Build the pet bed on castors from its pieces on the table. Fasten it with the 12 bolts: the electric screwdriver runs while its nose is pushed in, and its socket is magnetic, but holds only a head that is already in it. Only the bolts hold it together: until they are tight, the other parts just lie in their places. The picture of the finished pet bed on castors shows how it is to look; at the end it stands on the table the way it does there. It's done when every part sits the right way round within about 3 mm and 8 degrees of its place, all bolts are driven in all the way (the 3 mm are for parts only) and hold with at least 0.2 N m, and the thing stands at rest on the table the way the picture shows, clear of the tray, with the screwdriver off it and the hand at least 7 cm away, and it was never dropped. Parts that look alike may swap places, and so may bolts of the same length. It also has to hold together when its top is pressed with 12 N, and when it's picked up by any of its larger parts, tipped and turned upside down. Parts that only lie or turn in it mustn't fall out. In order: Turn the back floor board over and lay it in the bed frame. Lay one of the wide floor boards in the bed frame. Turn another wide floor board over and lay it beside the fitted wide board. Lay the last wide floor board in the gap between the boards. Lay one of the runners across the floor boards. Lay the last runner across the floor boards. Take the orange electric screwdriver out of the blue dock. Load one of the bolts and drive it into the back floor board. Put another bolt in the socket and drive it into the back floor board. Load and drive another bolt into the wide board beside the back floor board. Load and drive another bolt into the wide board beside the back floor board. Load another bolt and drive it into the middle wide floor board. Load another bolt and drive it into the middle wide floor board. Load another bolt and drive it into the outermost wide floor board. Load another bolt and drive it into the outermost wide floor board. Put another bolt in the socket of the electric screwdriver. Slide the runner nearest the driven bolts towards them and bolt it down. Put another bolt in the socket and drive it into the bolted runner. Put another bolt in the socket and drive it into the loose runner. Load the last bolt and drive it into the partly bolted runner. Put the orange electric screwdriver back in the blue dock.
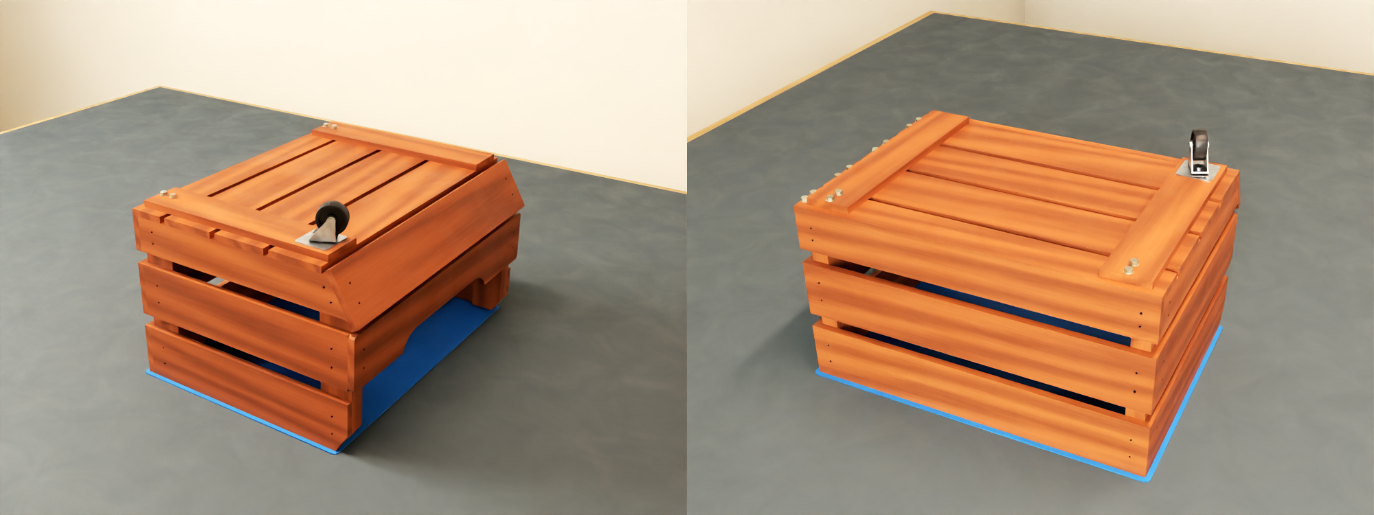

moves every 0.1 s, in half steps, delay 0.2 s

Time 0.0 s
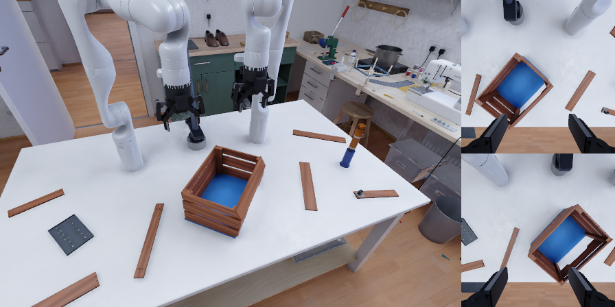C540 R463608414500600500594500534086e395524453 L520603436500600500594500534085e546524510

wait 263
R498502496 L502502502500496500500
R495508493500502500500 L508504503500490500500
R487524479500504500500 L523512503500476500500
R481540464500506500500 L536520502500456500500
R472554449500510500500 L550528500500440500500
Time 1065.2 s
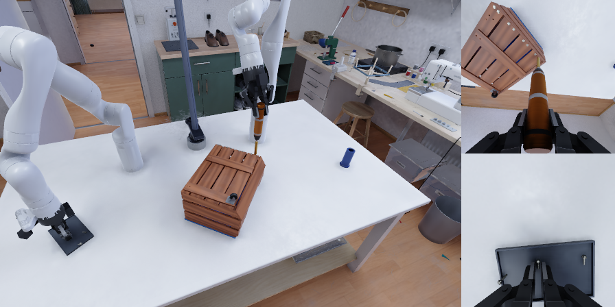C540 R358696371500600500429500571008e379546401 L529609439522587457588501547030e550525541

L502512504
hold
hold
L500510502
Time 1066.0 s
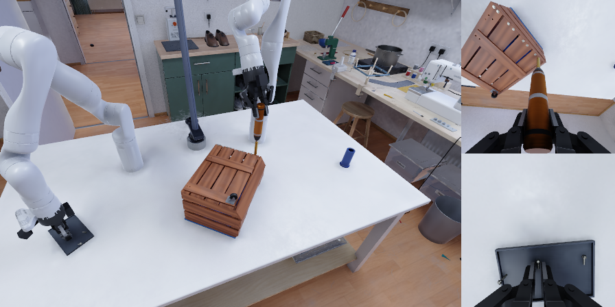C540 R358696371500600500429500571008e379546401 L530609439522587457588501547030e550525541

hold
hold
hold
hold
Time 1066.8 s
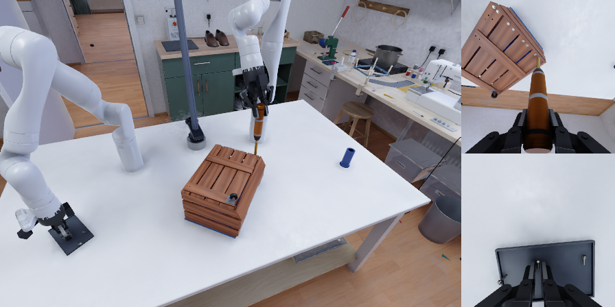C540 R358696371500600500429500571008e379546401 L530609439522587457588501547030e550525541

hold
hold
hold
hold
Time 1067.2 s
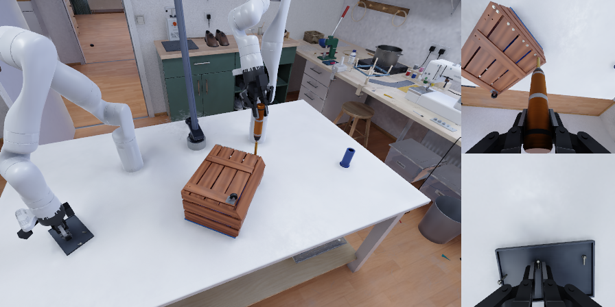C540 R358696371500600500429500571008e379546401 L530609439522587457588501547030e550525541

hold
hold
hold
R500500500500500500492
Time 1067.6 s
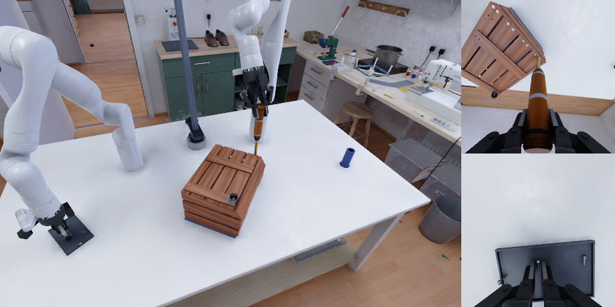C540 R358696371500600500429500571008e379546401 L530609439522587457588501547030e550525541

hold
hold
hold
hold
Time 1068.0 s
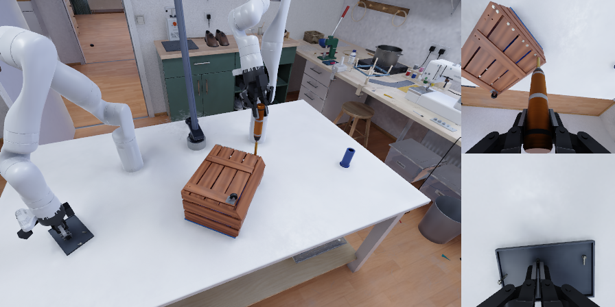C540 R358696371500600500429500571002e379546401 L530610439522587457588501547030e550525541

hold
hold
hold
hold
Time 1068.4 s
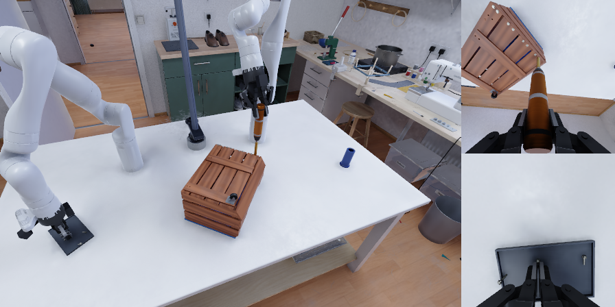C540 R358696371500600500429500571002e379546401 L530610439522587456588501547030e550525541

hold
hold
hold
hold
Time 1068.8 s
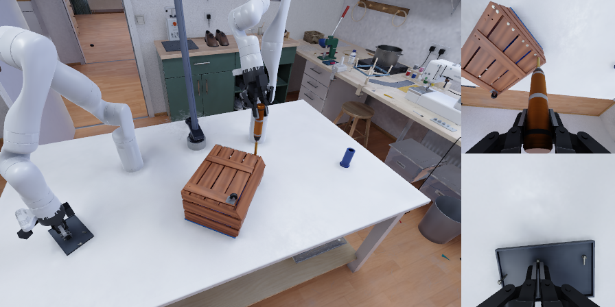C540 R358696371500600500429500571002e379546401 L530610439522587456588501547030e550525541

hold
hold
R500500500500500500506
hold
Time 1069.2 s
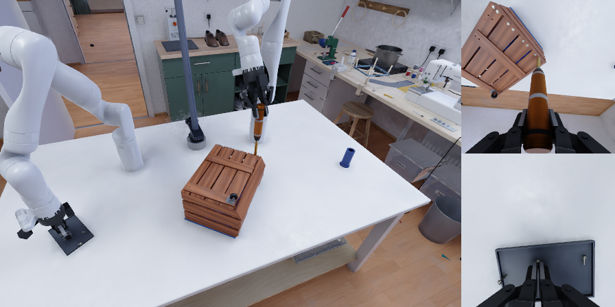C540 R358696371500600500429500571002e379546401 L530610439522587456588501547030e550525541

hold
hold
hold
hold
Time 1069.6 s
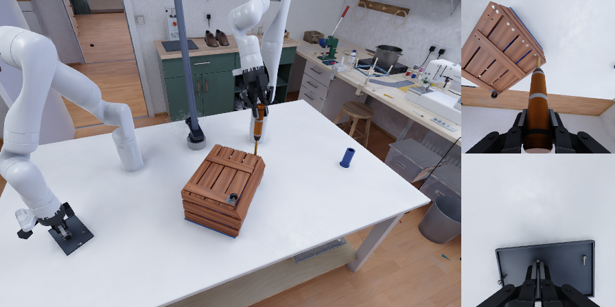C540 R358696371500600500429500571002e379546401 L530610439522587456588501547030e550525541

hold
hold
hold
hold
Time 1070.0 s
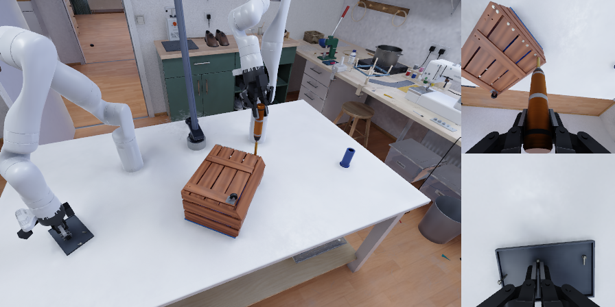C540 R358696371500600500429500571002e379546401 L530610439522587456588501547030e550525541

hold
hold
hold
hold
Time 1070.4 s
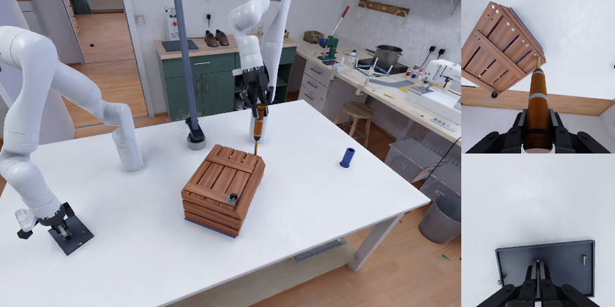C540 R358696371500600500429500571002e379546401 L530610439522587456588501547030e550525541

hold
hold
hold
hold
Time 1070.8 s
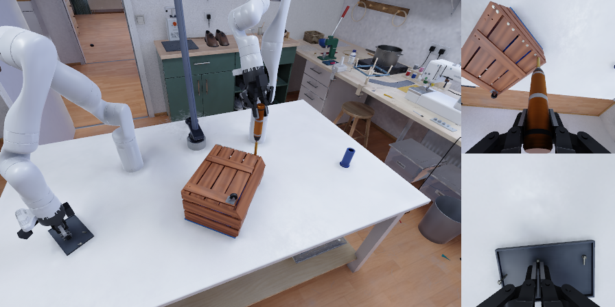C540 R358696371500600500429500571002e379546401 L530610439522587456588501547030e550525541

hold
hold
hold
hold
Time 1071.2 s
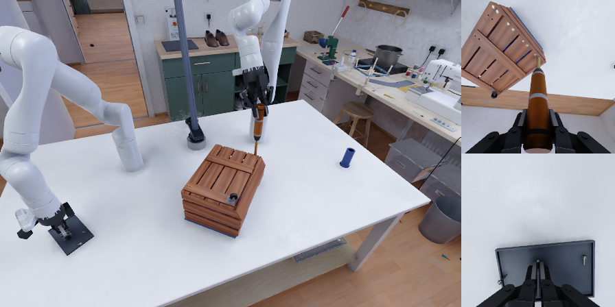C540 R358696371500600500429500571002e379546401 L530610439522587456588501547030e550525541

hold
hold
hold
hold
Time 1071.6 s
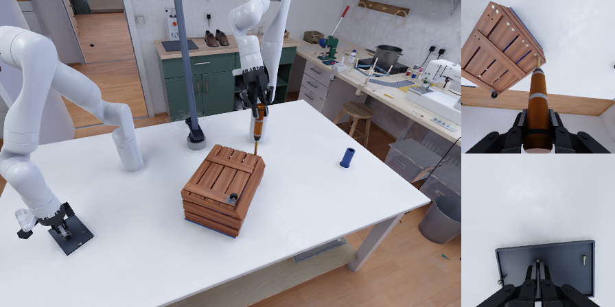C540 R358696371500600500429500571002e379546401 L530610439522587456588501547030e550525541

hold
hold
hold
hold
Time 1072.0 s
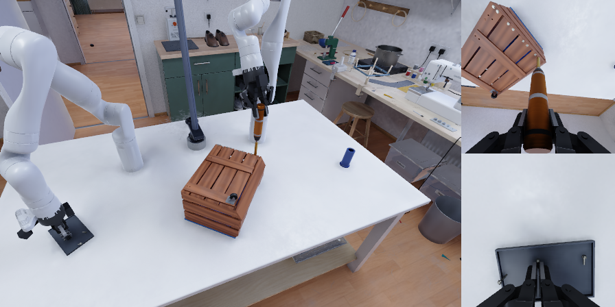C540 R358696371500600500429500571002e379546401 L530610439522587456588501547030e550525541

hold
hold
hold
hold
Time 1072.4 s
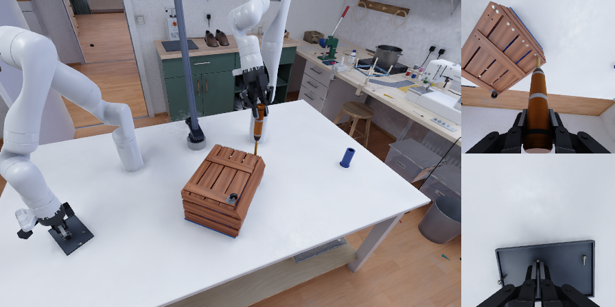C540 R358696371500600500429500571002e379546401 L530610439522587457588501547030e550525541

hold
hold
hold
hold
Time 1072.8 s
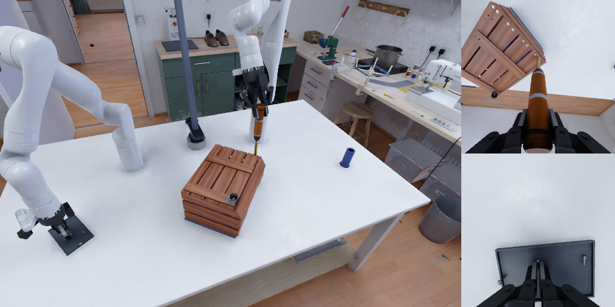C540 R358696371500600500429500571002e379546401 L530610439522587457588501547030e550525541

hold
hold
hold
hold
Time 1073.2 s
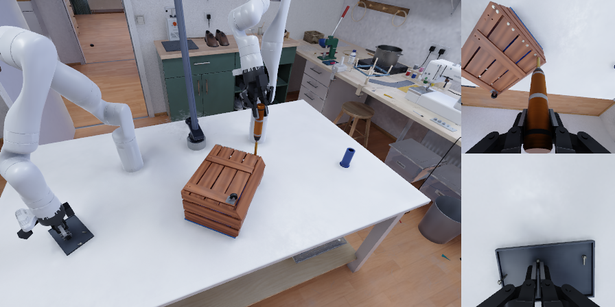C540 R358696371500600500429500571002e379546401 L530610439522587457588501547030e550525541

hold
hold
hold
hold
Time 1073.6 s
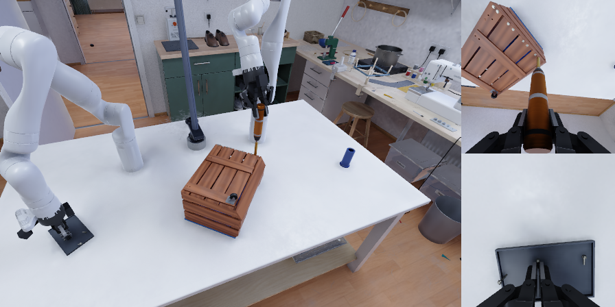C540 R358696371500600500429500571002e379546401 L530610439522587457588501547030e550525541

hold
hold
hold
hold
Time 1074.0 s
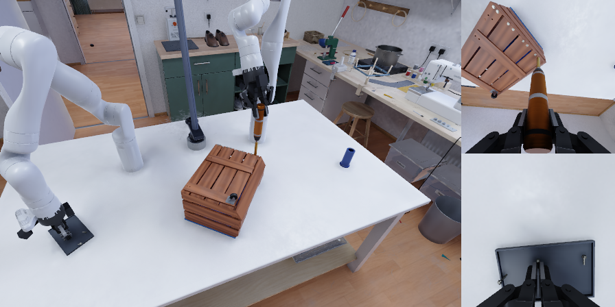C540 R358696371500600500429500571002e379546401 L530610439522587457588501547030e550525541

hold
hold
hold
hold
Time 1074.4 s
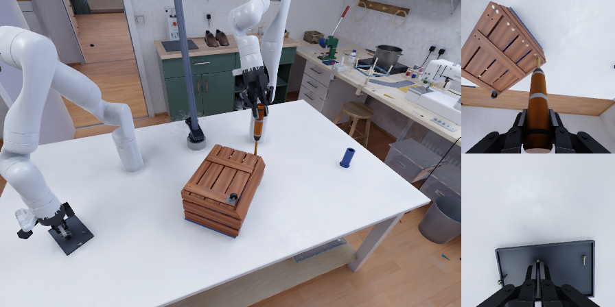C540 R358696371500600500429500571002e379546401 L530610439522587457588501547030e550525541

hold
hold
hold
hold
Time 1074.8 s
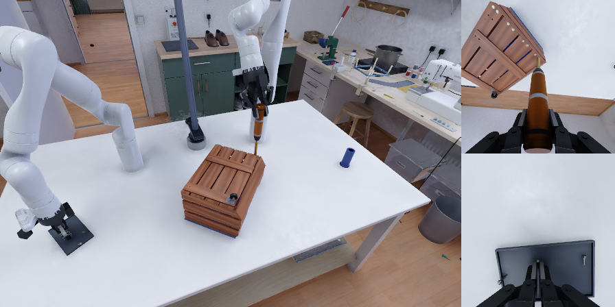C540 R358696371500600500429500571002e379546401 L530610439522587457588501547030e550525541

hold
hold
hold
R500498500
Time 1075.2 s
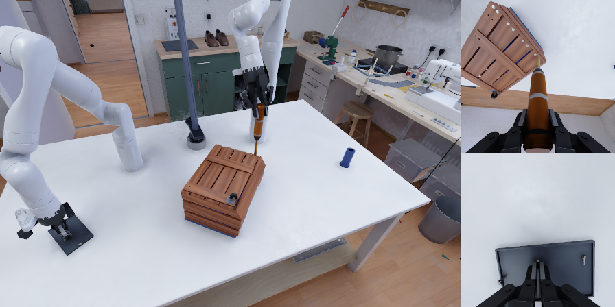C540 R358696371500600500429500571002e379546401 L530610439522587457588501547030e550525541

R502494500 L500508502
R506482499500496498500 L502510502
R516474502501486494500 L502512502
R535466508504468483500e466480532 L502512502
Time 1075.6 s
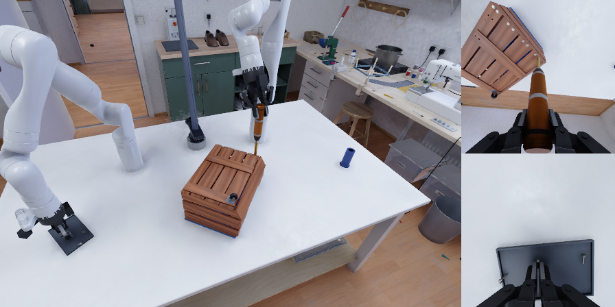C540 R359694371500600500428500570002e379545402 L530610439522587457588501547030e550525541

R555464517507452473500 L502512502
R561466517502446469500
R561472517500448468500
R560476515498450468500 L500510502
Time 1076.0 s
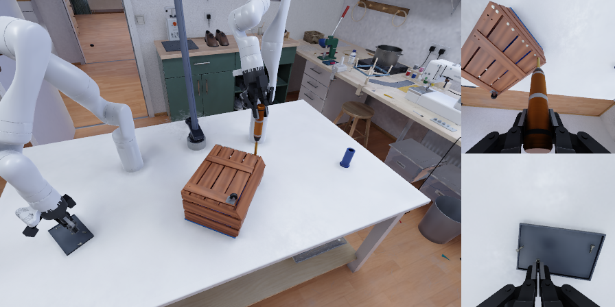C540 R369687373515599505411511545002e372541409 L530610439522587457588501547030e550525541

R560476513496450468500
R562478514494450467500e444512507
R564478514492450465500
R564478514489450463500
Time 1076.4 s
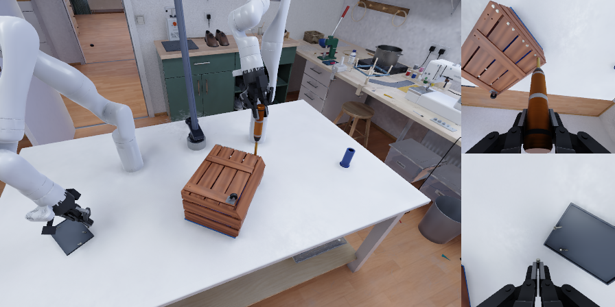C540 R382682376533594511406533509002e362542412 L530610439522587457588501547030e550525541

R564478514487452463500
R564478512483456462500
R564480510483456460500
R564480510481458460500
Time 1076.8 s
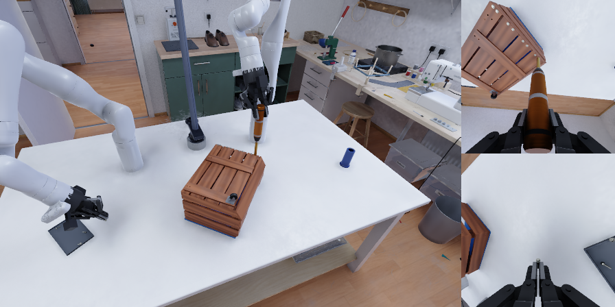C540 R396677379551584518421554473002e352546411 L530610439522587457588501547030e550525541

R566476510477458459500
R568474510474460457500
R566474512473462457500
R564474514470464455500
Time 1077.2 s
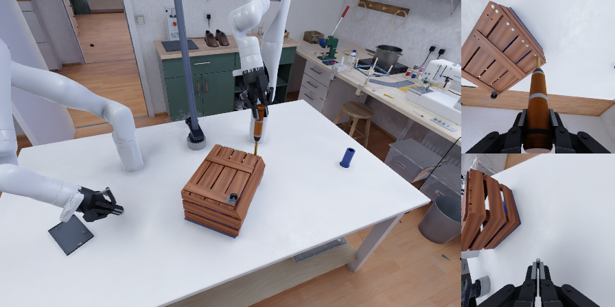C540 R408672381565572523448565445002e344551409 L530610439522587457588501547030e550525541

R563472518468468456500
R561472519468470456500
R565472520464470452500e422592486
R569472522459472449500e402632488
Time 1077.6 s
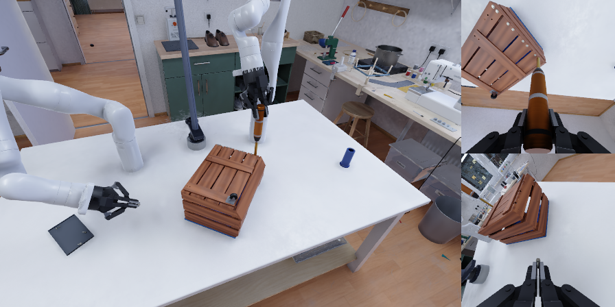C540 R424666385580553529491558419002e329565406 L530610439522587457588501547030e550525541

R569470522457474447500e411646485
R569466518455478447500
R570464515453482445500
R556470513462488454500 L502510502
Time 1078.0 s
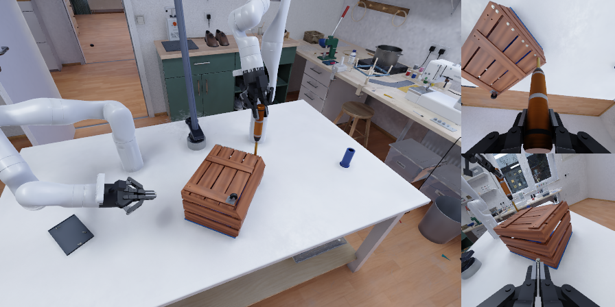C540 R439659389590530533526526407002e312593401 L530610439522587457588501547030e550525541

R533482508478494472500
R515492504490498487500
hold
hold
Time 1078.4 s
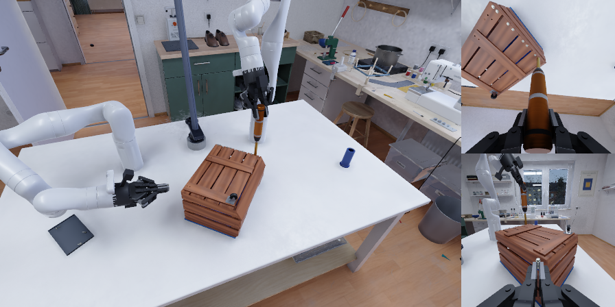C540 R447654391593515534534500406002e309611398 L530610439522587457588501547030e550525541

hold
hold
hold
hold
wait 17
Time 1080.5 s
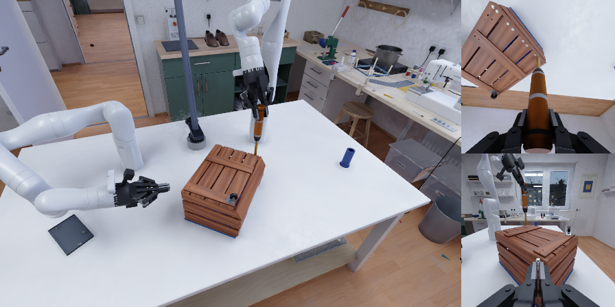C540 R447654391593515534534500406002e309611398 L530610439522587457588501547030e550525541

hold
hold
hold
hold
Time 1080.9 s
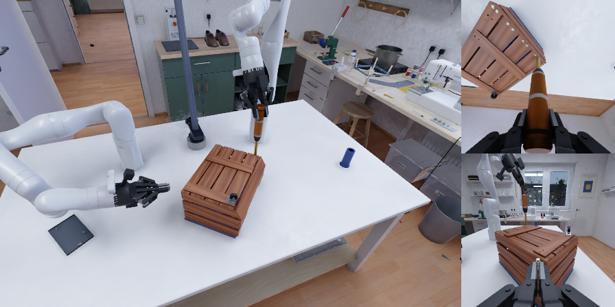C540 R447654391593515534534500406002e309611398 L530610439522587457588501547030e550525541

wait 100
L500508502
L500502502
L500494502
L500484502
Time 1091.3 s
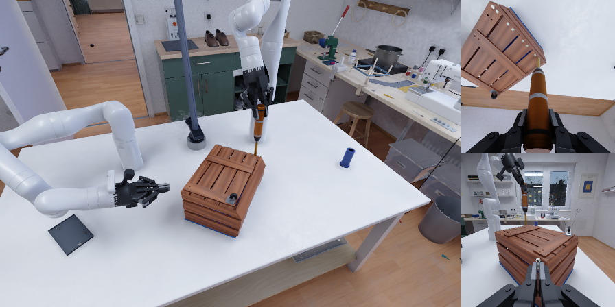C540 R447654391593515534534500406002e309611398 L530610439522587457588501547030e550525541

L496472499
L485464492
L465474478
L445484466
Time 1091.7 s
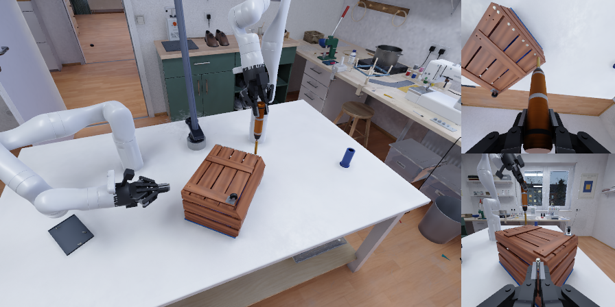C540 R447654391593515534534500406002e309611398 L529606439522588457588501547030e550525540

L426488453
L412490444
L404492439
L404492441
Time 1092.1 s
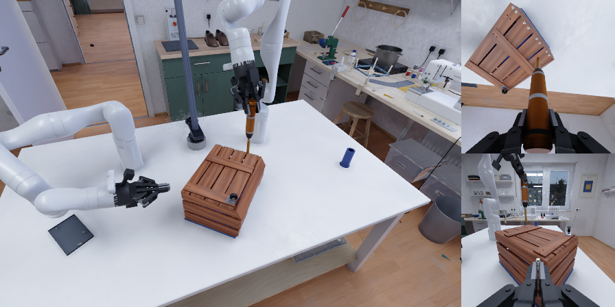C540 R447654391593515534534500406002e309611398 L519603433522588457588500547030e547523530

L406486439
L408484439
L408490437e435524413
L408494437
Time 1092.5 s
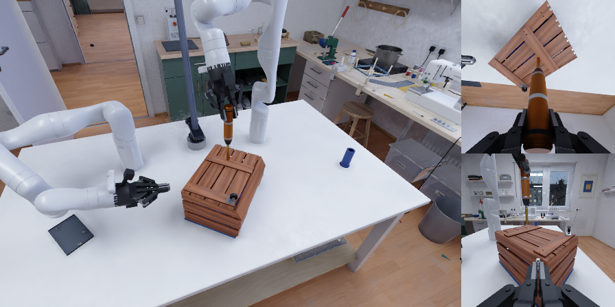C540 R447654391593515534534500406002e309611398 L496600418522588458588500547030e535525502

L408492439
L410488441
L416488444
L427488447
